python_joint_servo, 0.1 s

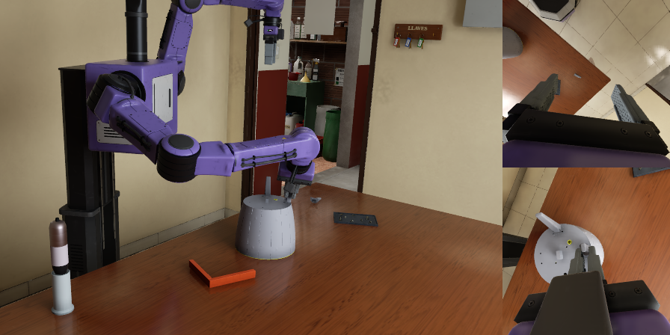R joints 62 38 115 84 73 93 98, 533 -85 180, -15 57 -81, 99 9 -12, 10. L joints 170 -10 -41 93 47 -104 -8, 405 427 522, 0 0 -100, 0 100 0, 94. Torso joints 790. Base. Camera 597 -1482 619, -12 96 -26, 99 14 4
right.servo_j([1.075, 0.658, 2.002, 1.463, 1.267, 1.620, 1.702])
right.gripper.move(0.010)
left.servo_j([2.960, -0.179, -0.709, 1.617, 0.819, -1.818, -0.137])
left.gripper.move(0.094)
torso.move(0.790)
base.move(0.000, 0.000, 0.000)

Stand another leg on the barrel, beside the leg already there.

right.servo_j([1.072, 0.656, 2.001, 1.460, 1.267, 1.616, 1.700])
right.gripper.move(0.008)
